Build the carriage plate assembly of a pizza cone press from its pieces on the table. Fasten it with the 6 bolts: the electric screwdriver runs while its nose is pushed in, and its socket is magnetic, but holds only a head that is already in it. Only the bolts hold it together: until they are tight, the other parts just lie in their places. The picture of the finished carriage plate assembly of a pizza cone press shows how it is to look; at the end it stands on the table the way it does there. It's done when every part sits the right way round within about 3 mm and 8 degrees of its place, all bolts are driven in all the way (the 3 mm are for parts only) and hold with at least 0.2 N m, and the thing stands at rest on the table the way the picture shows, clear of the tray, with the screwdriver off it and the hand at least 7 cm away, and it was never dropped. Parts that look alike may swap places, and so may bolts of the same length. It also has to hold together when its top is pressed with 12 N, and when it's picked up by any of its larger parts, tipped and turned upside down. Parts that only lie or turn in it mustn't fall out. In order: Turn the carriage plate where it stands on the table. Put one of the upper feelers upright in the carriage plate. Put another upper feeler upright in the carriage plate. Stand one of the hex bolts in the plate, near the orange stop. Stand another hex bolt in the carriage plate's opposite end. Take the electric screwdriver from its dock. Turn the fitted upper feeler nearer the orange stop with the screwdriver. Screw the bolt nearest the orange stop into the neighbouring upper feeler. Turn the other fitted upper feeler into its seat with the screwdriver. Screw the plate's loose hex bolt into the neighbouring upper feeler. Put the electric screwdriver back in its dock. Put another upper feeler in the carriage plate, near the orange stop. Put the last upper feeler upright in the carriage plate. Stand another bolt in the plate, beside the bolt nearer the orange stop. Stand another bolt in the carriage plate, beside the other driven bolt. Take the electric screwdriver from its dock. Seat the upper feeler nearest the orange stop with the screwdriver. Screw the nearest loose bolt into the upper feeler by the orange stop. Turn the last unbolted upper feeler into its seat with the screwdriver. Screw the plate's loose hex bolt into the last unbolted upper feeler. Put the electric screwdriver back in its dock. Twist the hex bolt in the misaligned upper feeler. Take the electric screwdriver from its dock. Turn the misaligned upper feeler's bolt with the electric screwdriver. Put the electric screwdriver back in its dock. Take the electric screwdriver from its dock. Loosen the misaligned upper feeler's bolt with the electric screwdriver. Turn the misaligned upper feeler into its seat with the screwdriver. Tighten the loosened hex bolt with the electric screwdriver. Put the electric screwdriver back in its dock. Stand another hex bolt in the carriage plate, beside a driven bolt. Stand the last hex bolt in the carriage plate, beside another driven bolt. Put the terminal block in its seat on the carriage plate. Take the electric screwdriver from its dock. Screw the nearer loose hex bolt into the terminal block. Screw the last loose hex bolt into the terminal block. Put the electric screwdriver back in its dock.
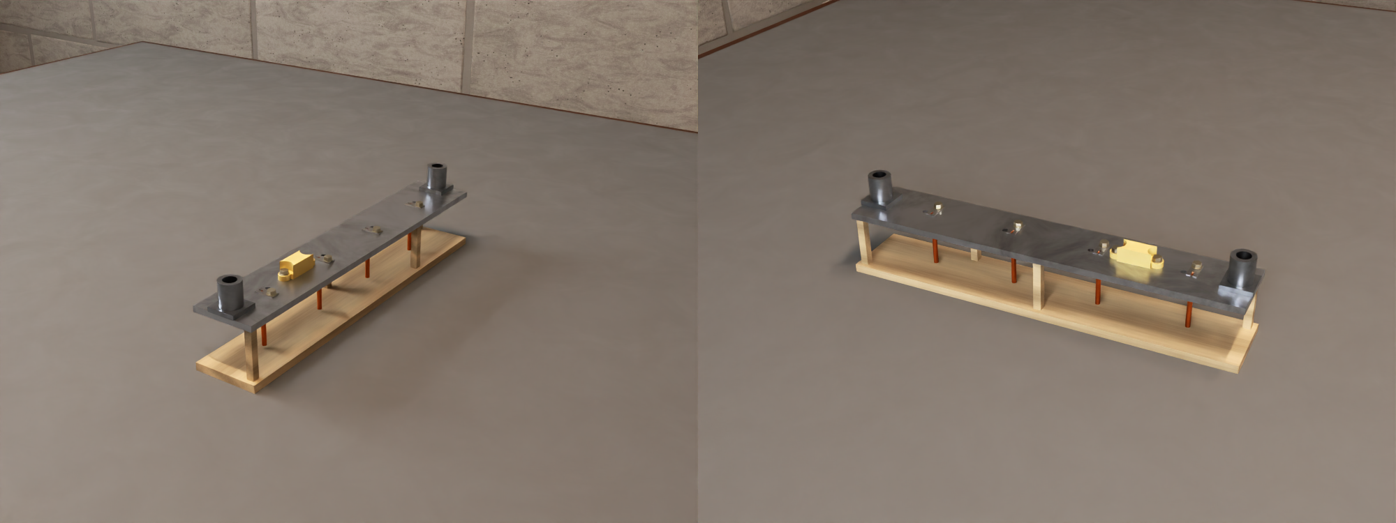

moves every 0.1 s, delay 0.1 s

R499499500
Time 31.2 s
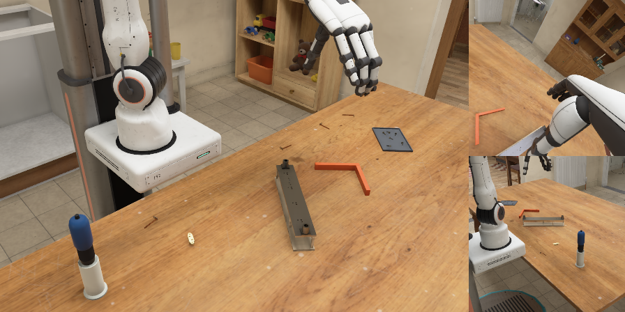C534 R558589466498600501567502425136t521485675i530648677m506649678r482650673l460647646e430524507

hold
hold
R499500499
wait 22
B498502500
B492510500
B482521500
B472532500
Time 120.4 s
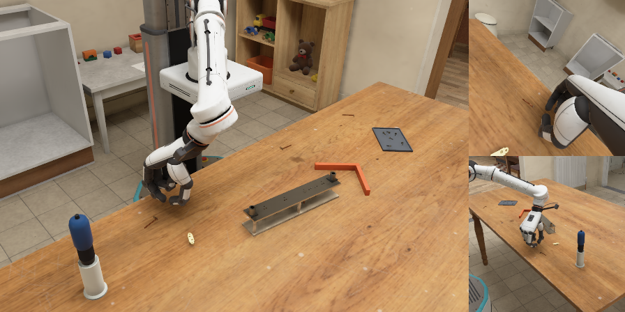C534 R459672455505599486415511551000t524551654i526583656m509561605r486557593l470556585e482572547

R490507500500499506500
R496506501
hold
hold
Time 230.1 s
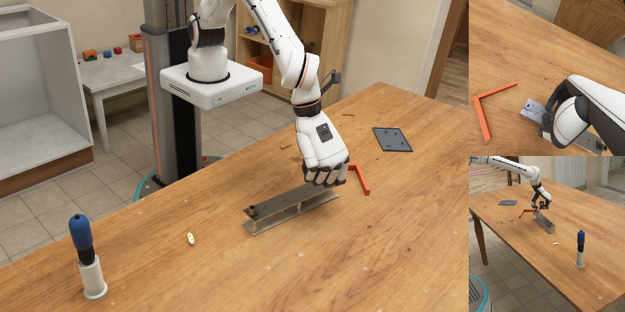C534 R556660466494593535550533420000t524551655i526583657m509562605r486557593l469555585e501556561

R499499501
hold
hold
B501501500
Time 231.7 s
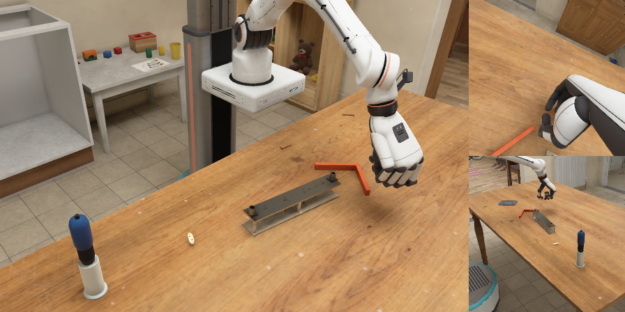C534 R598657463494593535551533420000t524551655i526583657m509562605r486557593l469555585e542556559

hold
hold
hold
hold
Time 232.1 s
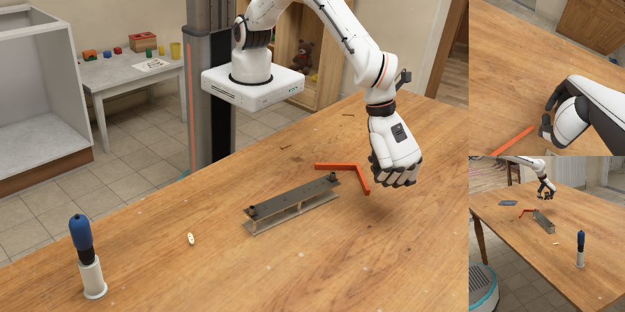C534 R597658463494593535551533420000t524551655i526583657m509562605r486557593l469555585e542556559

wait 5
R500497501
R500493501
R502493506501497500500
R507497517502492501500
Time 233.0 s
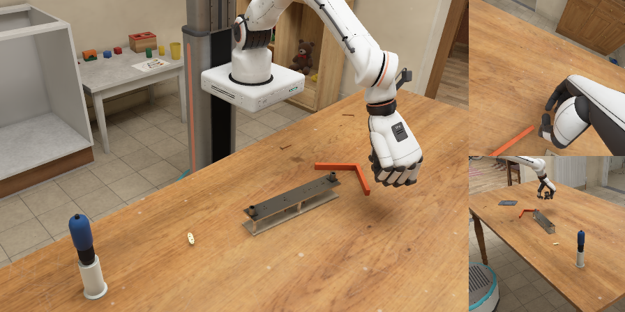C534 R597656463494593535551533420000t524551655i526583657m509562605r486557593l469555585e542556559

R512501526504488502500
R514503530505485503500
R514505530505483502500
R515506531505482501500
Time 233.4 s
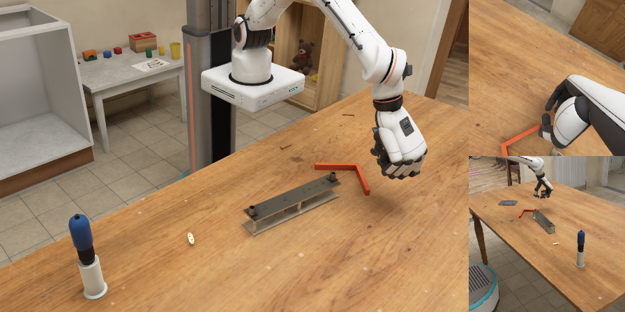C534 R602657473486591538562538432000t524551655i526583657m509562605r486557593l469555585e544555560

R515506530505482501500
R515506530506482501500
R514507530506482500500
R514506530506483500500
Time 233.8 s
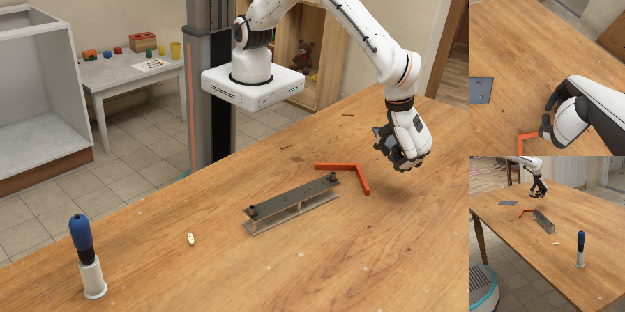C534 R608660486473588539577544454000t524551655i526583657m509562605r486557593l469555585e549556561

R513505531506483499500
R513504530506483499500
R513505530507483499500
R514506530507483498500
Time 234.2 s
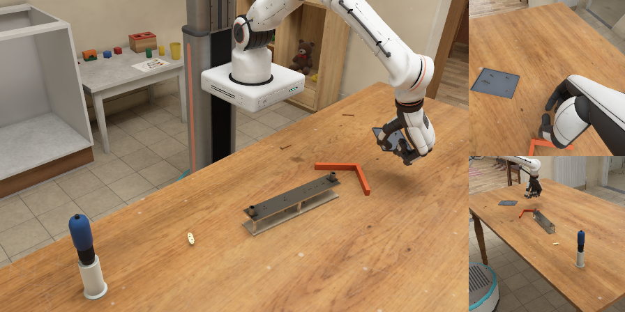C534 R614662500464586537587546480000t524551655i526583657m509562605r486557593l469555585e554558562

R515506530507483498500
R515505530507483497500
R515505530507483497500
R514506531507483497500
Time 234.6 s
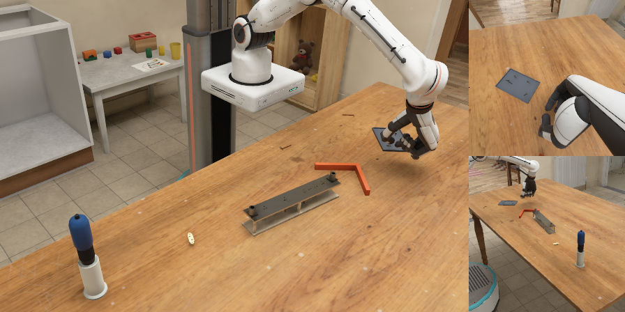C534 R621665513457584534590543508000t524551655i526583657m509562605r486557593l469555585e559562563

R514506530507484496500
R513505529507484496500
R513506530507484496500
R514507530507484495500
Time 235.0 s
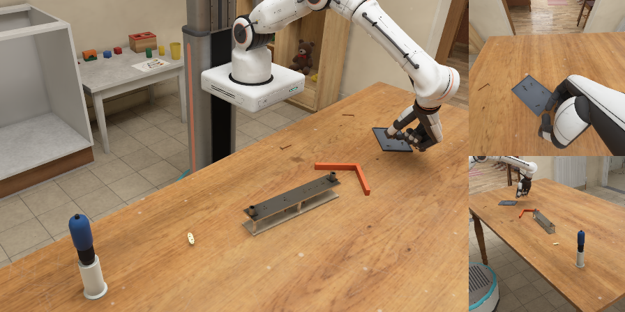C534 R627667526453583530586536535000t524551655i526583657m509562605r486557593l469555585e565566564

R514507530508485495500
R515507530508485495500
R514506530508485494500
R513505530508485494500
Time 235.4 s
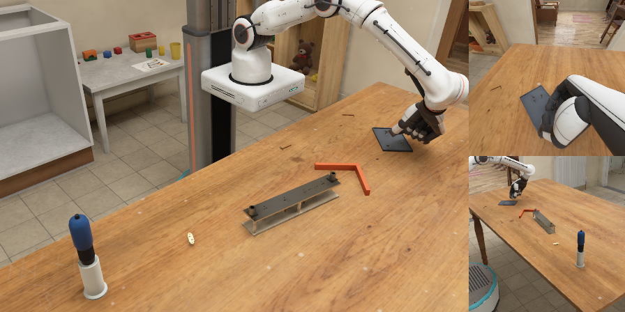C534 R634671540452584527577525559000t524551655i526583657m509562605r486557593l469555585e572572566

R511505529507487495500
R510507525506490496500
R506507517504493497500
R502506508
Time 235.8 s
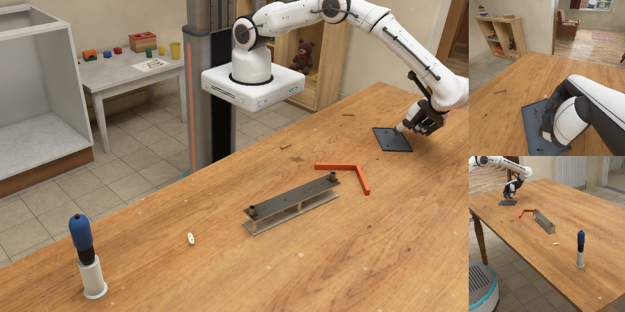C534 R640673553454585525564512576000t524551655i526583657m509562605r486557593l469555585e578576569

R500504502501500500500
hold
hold
hold
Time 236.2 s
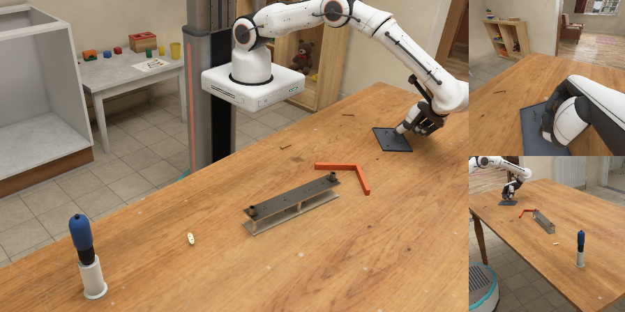C534 R641676555453585526562511578000t524551655i526583657m509562605r486557593l469555585e579579569

hold
hold
hold
hold
hold
R499499500
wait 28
R499496500
R499493500
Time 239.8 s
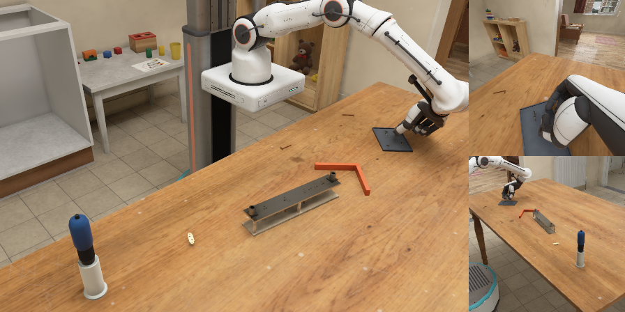C534 R641675555454585526562510578000t524551655i526583657m509562605r486557593l469555585e579578569

R497492499500504499500
R495493498500509499500
R493497498500513499500
R493500498500515500500
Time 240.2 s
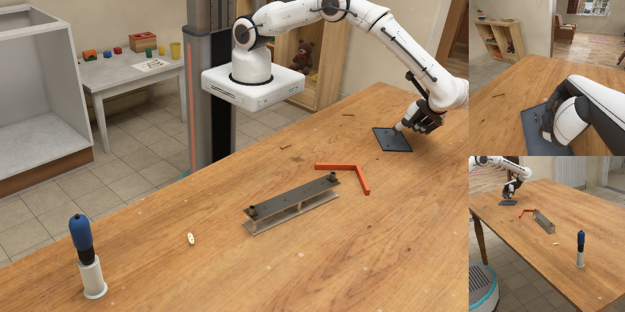C534 R640673554456585529567510573000t524551655i526583657m509562605r486557593l469555585e577574569

R493502498500514500500
R495503499500511499500
R497504499500507499500
R499504499
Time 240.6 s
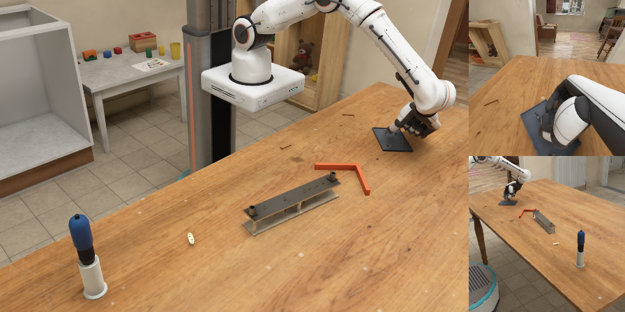C534 R638674554463585538581510557000t524551655i526583657m509562605r486557593l469555585e572568568

R499502500
hold
hold
hold
hold
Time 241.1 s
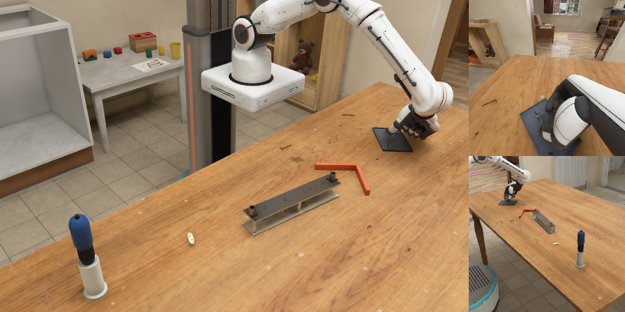C534 R638675553464585538582510557000t524551655i526583657m509562605r486557593l469555585e571568568

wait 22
R499499501
R497500503
R494501507
R491503510i500499500
R490504511
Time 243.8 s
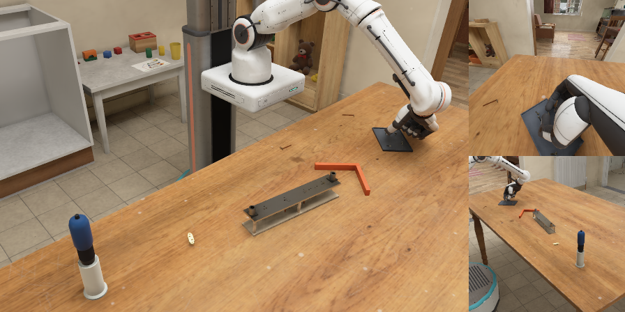C534 R637676555464585538582510556000t524551655i526583657m509562605r486557593l469555585e571567569

R492503510500500501500
R494503507
R497504504
R498504501
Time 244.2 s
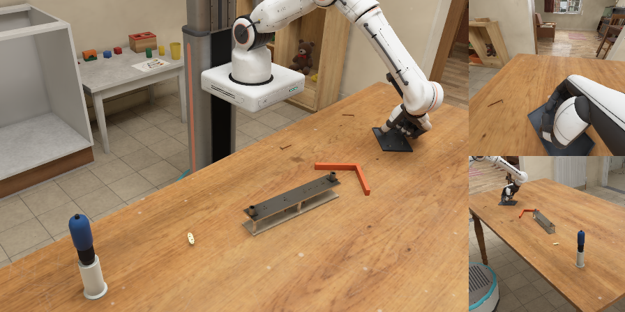C534 R634678559463585538582511556000t524551655i526582657m509562605r486557593l469555585e570564570

R499504501
hold
R500501500
hold
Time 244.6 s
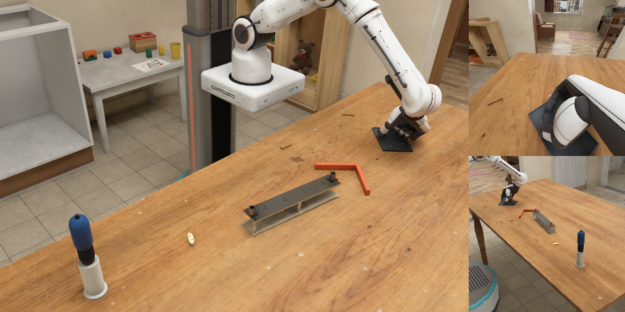C534 R634680559463585538582511557000t524551655i526582657m509562605r486557593l469555585e570565570

hold
hold
hold
hold
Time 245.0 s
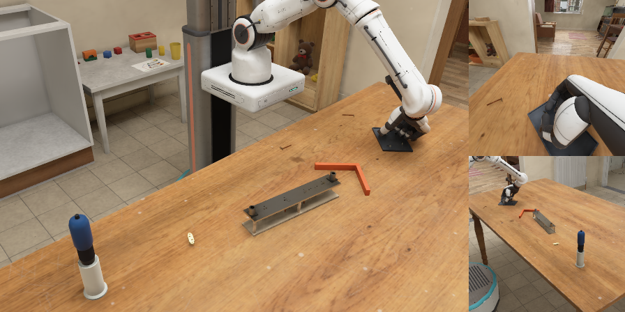C534 R634680559463585538582511557000t524551655i526582657m509562605r486557593l469555585e570565570

hold
R498500501500500499500
R498501501
hold
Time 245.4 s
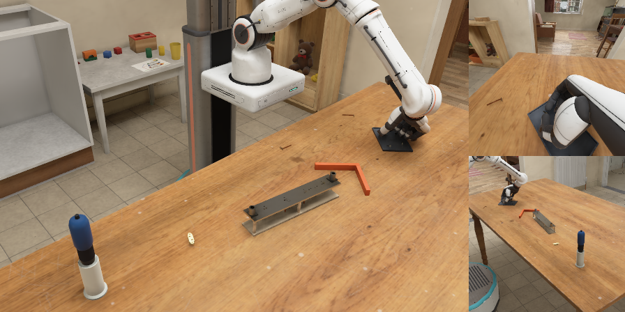C534 R634680559463585538582510557000t524551655i526582657m509562605r486557593l469555585e570565570

R499501500
hold
hold
hold
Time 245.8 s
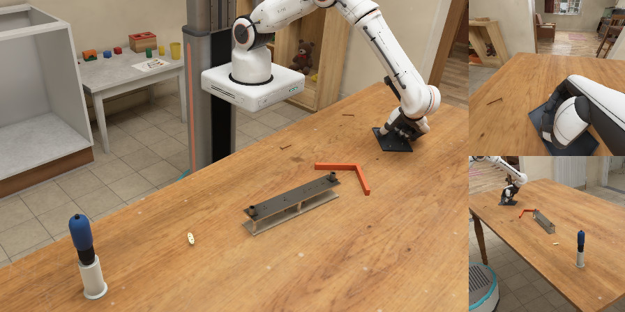C534 R634680559464585538582510557000t524551655i526582656m509562605r486557593l469555585e570565570

hold
Rt500503500i500497500
Rt500505500i500495501
Rt500505500
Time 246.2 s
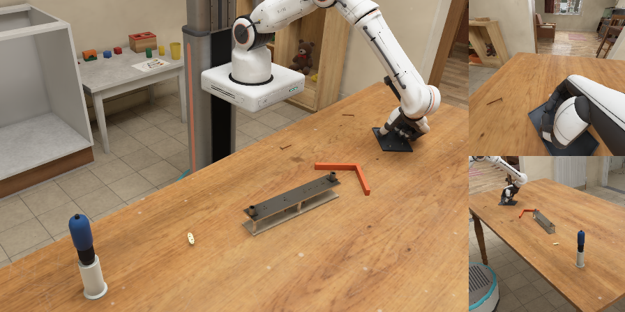C534 R634680559464585538582510557000t525551655i526581656m509562605r486557593l469555585e570565570

Rt500504500i500495500
Rt500504500
Rt500500499i500499499
Rt500502499i500497499m500500497r500501497l501501498
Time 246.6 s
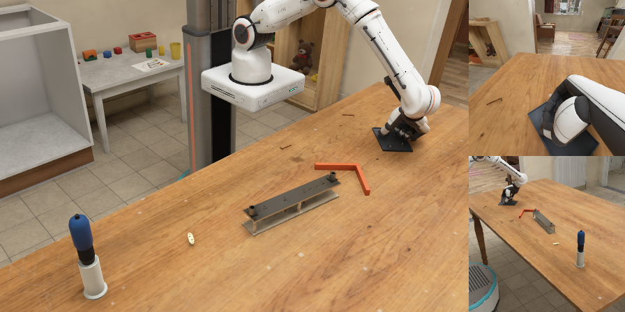C534 R634680559464585538582510557000t525557655i526576657m509562605r486557593l469555585e570565570

Rm500499495r500500496l501501496
Rt500502499r500500496
R499497500m500500496r500501496l500500497
Rm500501497l500501497
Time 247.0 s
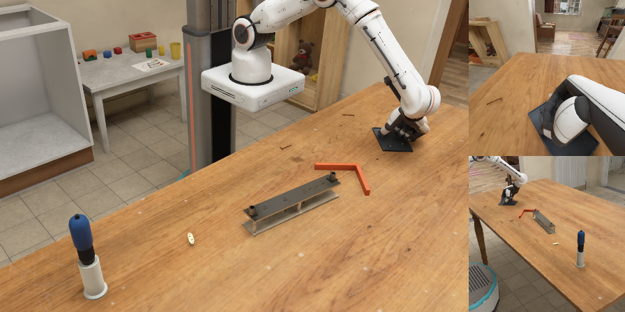C534 R634680559463585538582510557000t525557655i526575656m509561601r486557590l470556581e570565570

R499500501i500498499m500501497r500501497
hold
R499498501
R499495500
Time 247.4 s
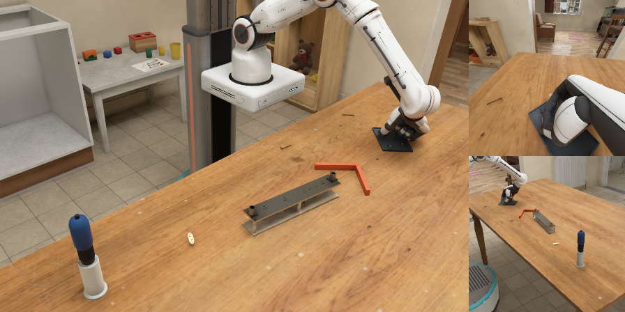C534 R634680559463585538582510557000t524557655i527575656m509563598r486558586l470557578e570565570

R499493499
R499492499
R499493500
R499495501
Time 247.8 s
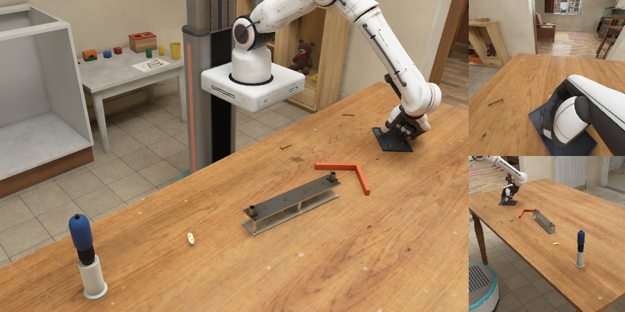C534 R634678559463585538582510557000t524557655i527575656m509563597r486558586l470557578e570564570

hold
hold
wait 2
R499500500
R499502500
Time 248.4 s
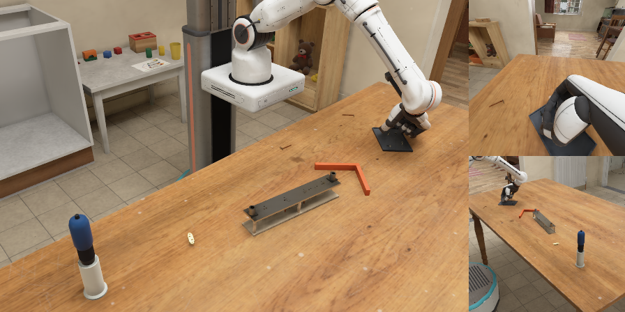C534 R634677559463585538582510557000t524557655i527575656m509563597r486558586l470557578e569563571

R499503500
R500504500
Ri500499499
R499501500t500498500i500503500m500500503r500500503l500499502
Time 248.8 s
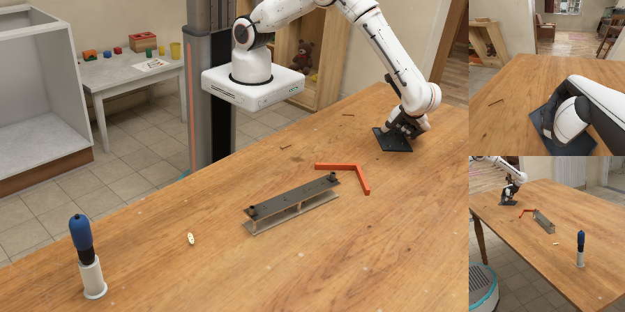C534 R634679559463585538582510557000t524557655i527575656m509563597r486558586l470557578e570564570

Rt500495500i499507500m500498505l500500504
Rt500494500i499507500m499499507
Rt500496500r500500503l500500502
Rr500500503l500500502
